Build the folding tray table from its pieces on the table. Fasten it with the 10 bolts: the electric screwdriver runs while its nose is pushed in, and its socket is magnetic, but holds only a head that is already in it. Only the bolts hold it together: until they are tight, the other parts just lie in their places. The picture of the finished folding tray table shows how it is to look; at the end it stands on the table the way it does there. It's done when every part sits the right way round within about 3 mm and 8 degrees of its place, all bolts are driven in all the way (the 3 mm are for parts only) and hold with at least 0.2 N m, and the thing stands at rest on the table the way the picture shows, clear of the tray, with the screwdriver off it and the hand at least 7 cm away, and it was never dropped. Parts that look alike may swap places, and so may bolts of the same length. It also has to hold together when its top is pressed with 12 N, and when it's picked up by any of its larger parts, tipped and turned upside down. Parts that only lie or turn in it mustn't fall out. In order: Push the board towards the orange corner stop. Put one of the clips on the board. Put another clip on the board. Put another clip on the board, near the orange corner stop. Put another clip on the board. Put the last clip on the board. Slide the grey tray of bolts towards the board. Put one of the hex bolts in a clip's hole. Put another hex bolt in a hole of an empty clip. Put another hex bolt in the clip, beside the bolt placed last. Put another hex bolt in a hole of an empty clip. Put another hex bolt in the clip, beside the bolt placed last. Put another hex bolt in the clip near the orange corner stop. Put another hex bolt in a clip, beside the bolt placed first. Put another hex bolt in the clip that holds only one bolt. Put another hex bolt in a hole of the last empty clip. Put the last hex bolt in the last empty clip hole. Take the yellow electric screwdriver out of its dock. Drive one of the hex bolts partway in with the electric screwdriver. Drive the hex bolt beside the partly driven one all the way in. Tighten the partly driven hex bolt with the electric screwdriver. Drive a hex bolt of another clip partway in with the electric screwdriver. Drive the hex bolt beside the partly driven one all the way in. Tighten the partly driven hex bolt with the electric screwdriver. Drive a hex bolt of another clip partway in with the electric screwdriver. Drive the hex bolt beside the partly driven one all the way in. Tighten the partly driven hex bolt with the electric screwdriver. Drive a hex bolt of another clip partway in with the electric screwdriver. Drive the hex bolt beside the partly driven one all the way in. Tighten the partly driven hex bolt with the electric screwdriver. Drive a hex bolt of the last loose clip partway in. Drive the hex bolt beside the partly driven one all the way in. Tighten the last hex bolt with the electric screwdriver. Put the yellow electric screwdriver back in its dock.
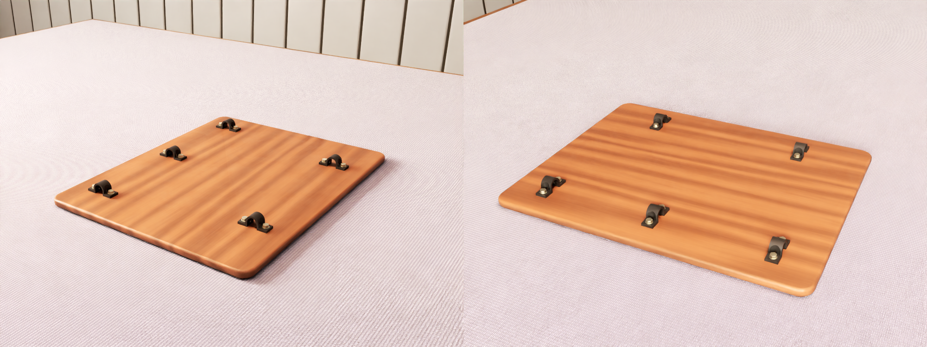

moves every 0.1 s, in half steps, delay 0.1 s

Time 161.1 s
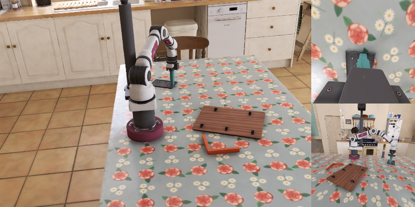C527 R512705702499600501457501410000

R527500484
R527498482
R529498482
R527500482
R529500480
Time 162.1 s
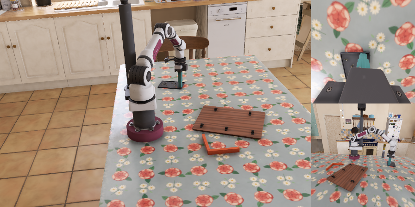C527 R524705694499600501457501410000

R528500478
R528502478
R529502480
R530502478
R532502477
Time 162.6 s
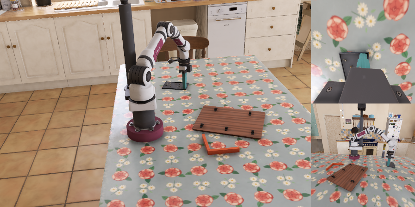C527 R529705690500600502458501409000

R532502477
R531502479
R531502479
R531502479
R531502479
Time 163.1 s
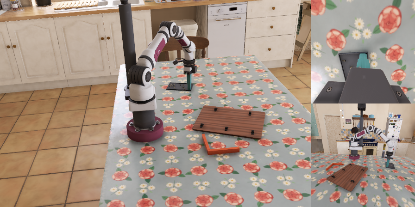C527 R536705685500600501458501409000

R531500479
R531500479
R529500480
R529500480
R529500480
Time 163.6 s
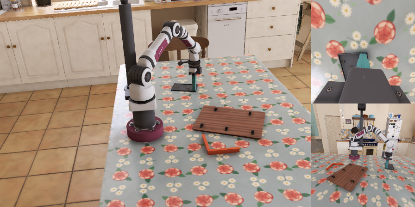C527 R543706680500600501458501409000

R529500480
R527502480
R527502480
R527502480
R525500481
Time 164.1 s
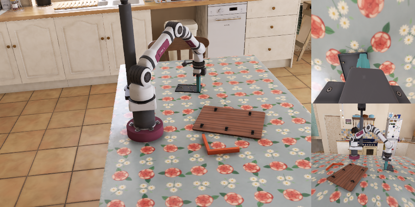C527 R549706676500600501458501409000

R523500481
R523498483
R523498483
R523500485
R522500487
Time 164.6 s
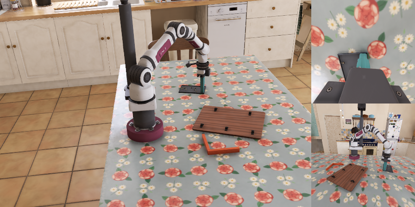C527 R554706672500600501458501409000

R522500487
R520500488
R520500488
R518500488
R518498486
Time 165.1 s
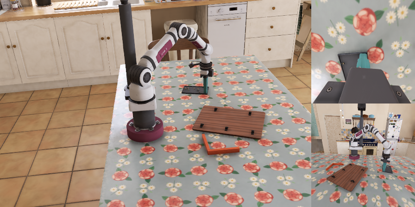C527 R557706670500600501458501409000

R516498489
R514498489
R513498491
R511500492
R511500492
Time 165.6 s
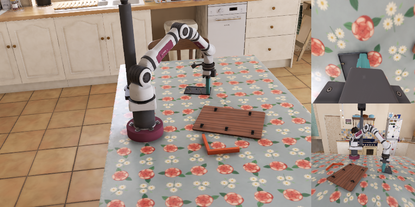C527 R560705668500600501458501409000

R509500492
R507500494
R507500494
hold
hold
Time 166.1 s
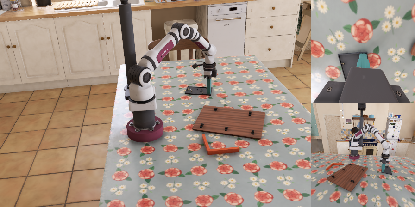C527 R561705667500600501457501409000

R504502497
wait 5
R502500498
R502496500
R500488500
R498478502
R498476500
R500482500
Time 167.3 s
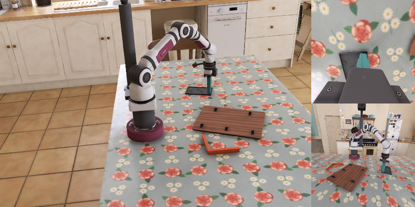C527 R561703666501600501457501410000

R500490500
R500496500
hold
hold
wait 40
R500496500
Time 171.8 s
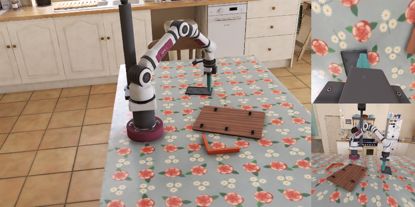C527 R561701666501600501457501410000

R498492500500504500514
R494488501500514500510
R491488504500528500524
R487490505500542500500
R481492506500556500533
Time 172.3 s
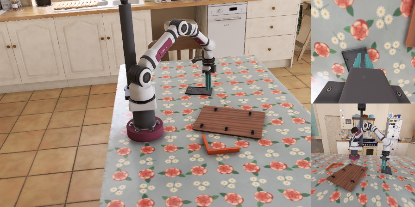C527 R560698667501600501445501417018

R477494509500564502500
R475496509500568502524
R475498507500572500500
R473500508500572500517
R471500508500572500500
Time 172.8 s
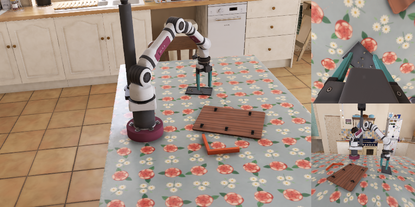C527 R554697669501600501407501463070

R471500508500570500505
R475500507500564500500
R478502504500554502500
R486500503500540502500
R490500502500526500500
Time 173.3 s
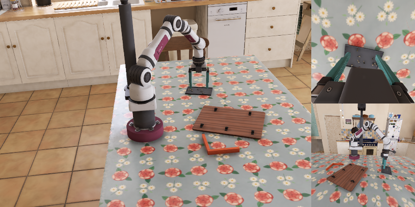C527 R547697670500600501402500521080

R494500501500514500500
hold
hold
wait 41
R500500500500498500497
R502498500496492501500
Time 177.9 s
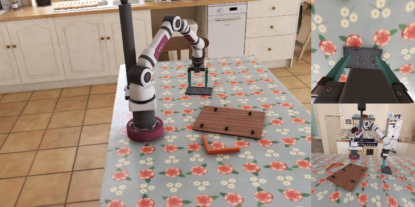C527 R546697671500600501404500527080

R502496502492484502491
R505498503486470501500
R505498505480456500490
R507498505475444499500
R509496504471436498490
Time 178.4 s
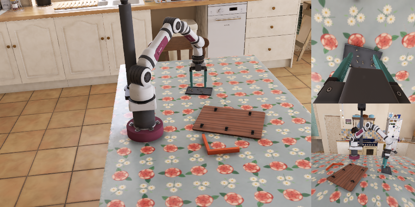C527 R547697671500600491400501506061

R511494504470434494500
R511494504469432490490
R511494504471432486500
R513494503472432481490
R515494503475432477500
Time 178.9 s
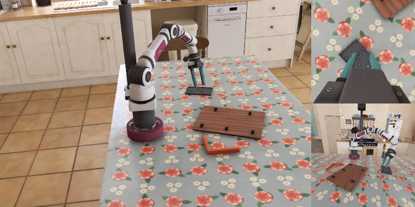C527 R549695672520593470415501448041

R515494505476434474490
R517494505480434471500
R517492505484434471493
R513494505488436472500
R511496506490440473496
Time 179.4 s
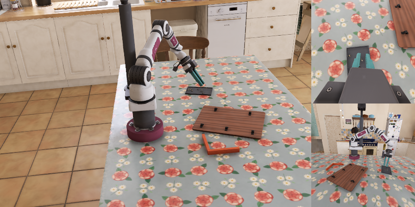C527 R554694673561576480467502406014

R507498505493448477500
R503498505496454480500
R501502506499462484500
R499502506500468488500
R499502504501478494500
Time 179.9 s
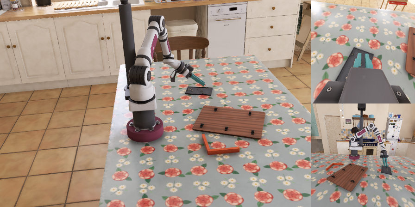C527 R555694674577564505506500400010

R498502502501488496500
R500502500502494498500
R500500500
hold
hold
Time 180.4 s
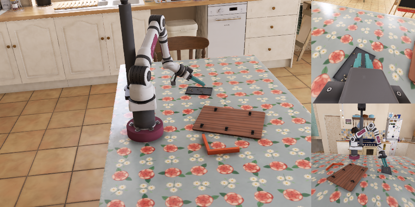C527 R555694675578561514518501402010

hold
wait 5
R498504500
R498510500
R498512502
R500512502
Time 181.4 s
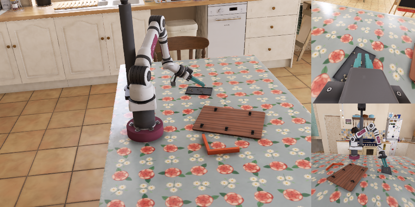C527 R555696675578561514517500402010

R498512500
R498512500
R498512500
R498510500
R498510500
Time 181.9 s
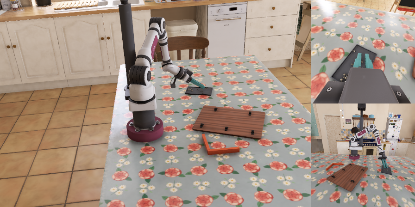C527 R554699675578561514517500402010

R498512500
R498512502
R498512502
R498512500
R498512500
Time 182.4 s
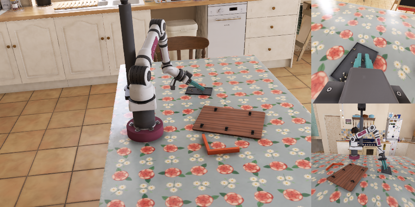C527 R554702675578561514517500402010

R498508500
R500506500
R500506500
R500508500
R500508500
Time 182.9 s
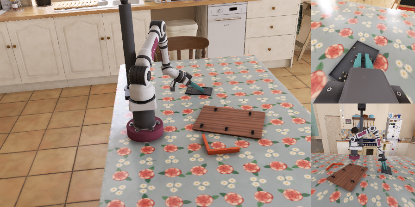C527 R553704675578561514517500402010

R500506500
R500500500
hold
hold
hold
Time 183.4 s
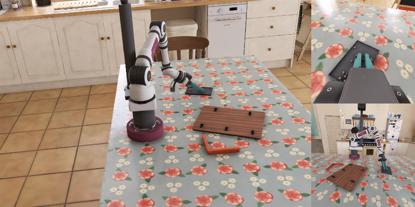C527 R553704675578561514517500402010

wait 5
R500500498
R495500497
R493500497
hold
R498500500
R500502500
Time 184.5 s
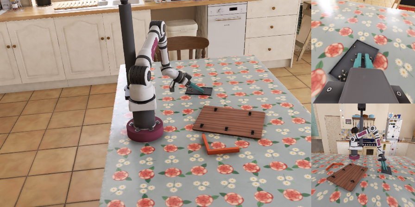C527 R553704675578561514517500402010

hold
R500500500
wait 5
R500500500500500500490
hold
hold
hold
hold
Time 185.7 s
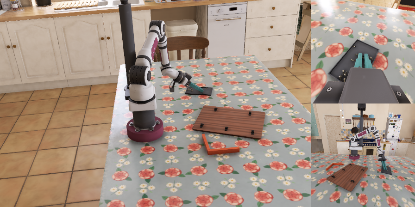C527 R553704675578561514517500402006

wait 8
R500496500
R500490500
R502482498
R505472495500502500500
R514464487500508500500
R523460473500516502500
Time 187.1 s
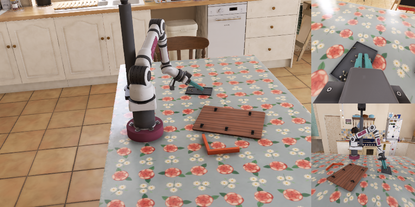C527 R553701675578561514517501402006

R537464454501526504500
R552470434502536508500
R556480415502544512500
R554490403503550514500
R546496395505554515500
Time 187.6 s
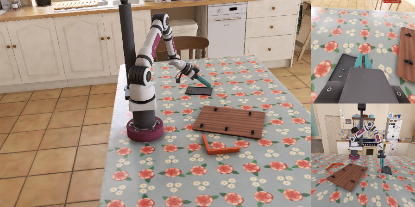C527 R563692661575566496492503400006

R537498390508556519500
R527502390513558522500
R521504394515562525500
R516510399520564529500
R513516405526566529500
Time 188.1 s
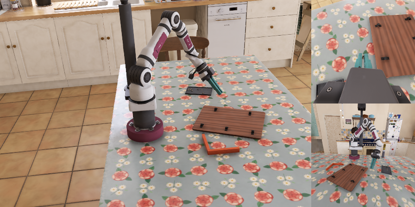C527 R574692631549582468439505421006

R510518418532566528500
R509518433536564527500
R514516448542562524500
R522516459547560521500
R533512463552558514500
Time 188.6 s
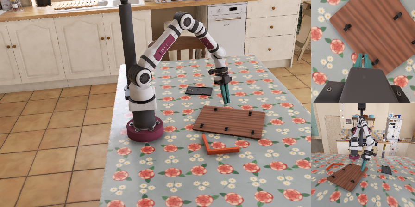C527 R577696614513597478407504464006

R543506463553558508500
R557502460552556504500
R571498457549554498500
R571500457542548494500
R561506459533538491500
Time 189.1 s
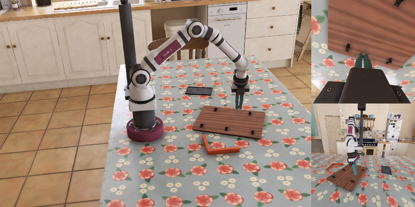C527 R592697602505597524402500520006

R543512469521526492500
R523514481511516494500
R509512492
R502510500
R498506502500500500500
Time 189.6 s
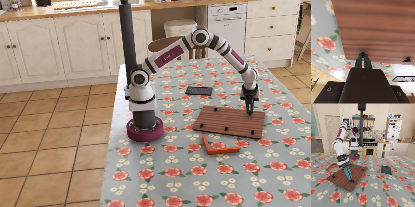C527 R600700596515592536407501537006

hold
hold
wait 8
R500502500
R500502502
R500502502
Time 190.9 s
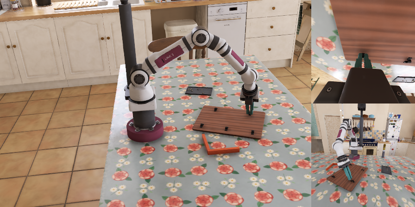C527 R600701596515592536407501537006

R500502502
hold
R502502502
R502504502
hold
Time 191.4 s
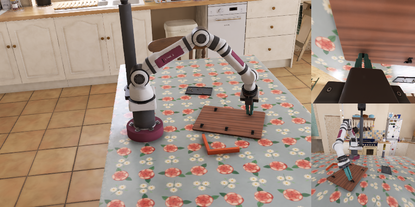C527 R600701597515592536407500537006

R500502500
R500502500
R500502502
R500502502
hold
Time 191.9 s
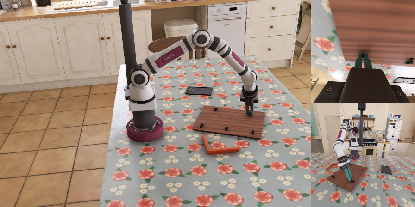C527 R600702597515592536407501537006

hold
hold
hold
hold
hold
hold
hold
hold
hold
hold
R500502498
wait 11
R500502500
hold
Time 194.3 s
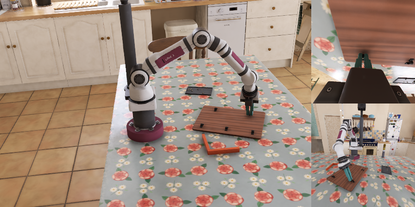C527 R600702597515592536407501537006

R500502502
R500502502
R500504502
hold
hold
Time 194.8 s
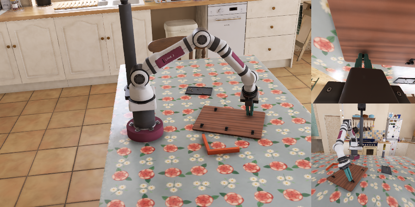C527 R600703597515592536407501537006

hold
hold
R498502500
hold
R500502500
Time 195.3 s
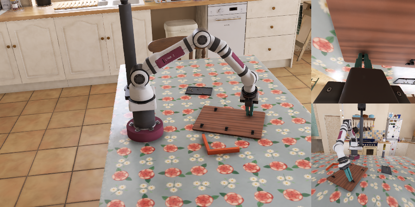C527 R600703597515592536407501537006

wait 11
R500500500
R500498500
R500498500500500500514
R500498500500500500505
hold
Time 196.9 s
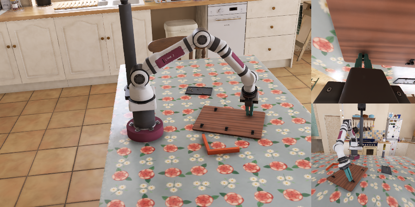C527 R600703597515592536407501537009

R500502500
hold
hold
R500498500
R500494500
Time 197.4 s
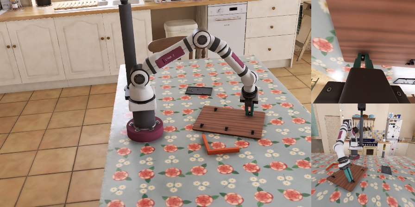C527 R600703597515592536407501537011

R500488500
R500484500
R500482500
R500484500
R500488500
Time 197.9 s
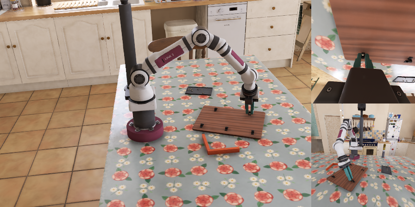C527 R600700597515592536407501537011

hold
hold
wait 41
R500498502
R499496506500496500500
R497494515501488496500
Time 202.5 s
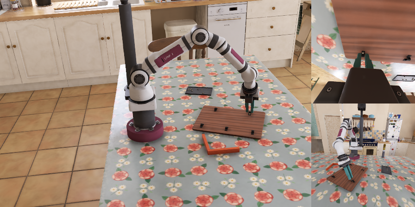C527 R600698598515592536407501537011

R496492529502476491500
R494490548503464485500
R488492564506450480500
R482494573507442474500
R482496581507438472500
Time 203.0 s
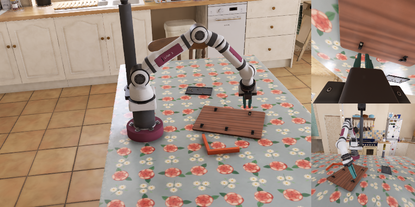C527 R598697607514590541401510512011

R480496584506436468500
R480496580508436468500
R479494576507438466500
R480496573507438464500
R480498573508440462500
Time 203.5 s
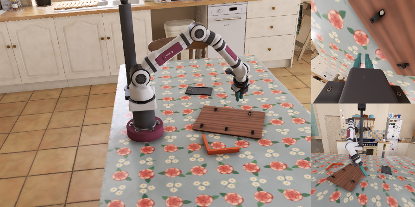C527 R593696628512584553417537459011

R476498572508442462500
R474496573506442460500
R472496571506444460500
R471496567508446458500
R470496563508448458500
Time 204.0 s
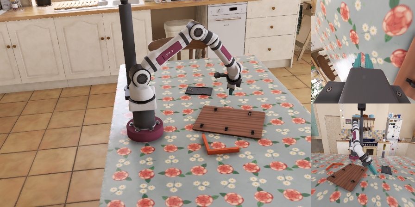C527 R587695646509578562465561429011

R470494561505448456500
R469494559505448454500
R471494557507450454500
R470498555507452454500
R470498553505452452500
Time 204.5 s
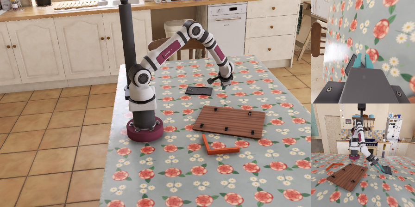C527 R579694662508571570526566430011

R470500553504454450500
R470500551504456450500
R467500550502456451500
R467498550502456451500
R467498550502458449500
